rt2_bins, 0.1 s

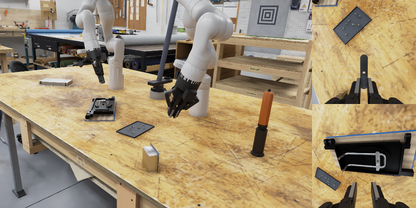R 372 -65 917, 0 41 -91, -72 -63 -29, 25. L 467 479 912, 0 -39 -92, -83 51 -22, 10. Camera 1137 976 1203, -72 -62 -31, -67 74 5

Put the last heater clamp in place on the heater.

0 129 128 130 140 129 127 181 127 110 128 113 130 128 255
